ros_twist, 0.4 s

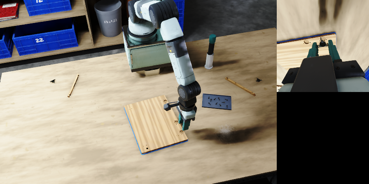R 532 51 70, 0 -6 -100, 99 12 -1, 33. Camera 1352 -247 1173, -70 9 -71, 18 98 -6

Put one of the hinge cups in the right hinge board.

twist: {linear: {x: -0.001, y: -0.002, z: -0.010}, angular: {x: -0.03, y: -0.01, z: 0.00}}
gripper: {position: 0.000}
